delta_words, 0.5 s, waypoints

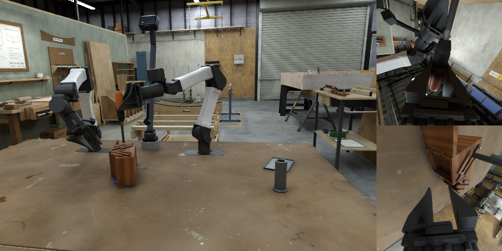R -380 290 1021, 58 78 -24, 81 -57 11, 40. L -281 150 1059, -84 10 -53, 53 0 -85, 29. Camera 419, -1 21 98, 100 3 0

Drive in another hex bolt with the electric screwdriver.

R tipaway 0 L down 3 near 1 tipaway 0 close 10
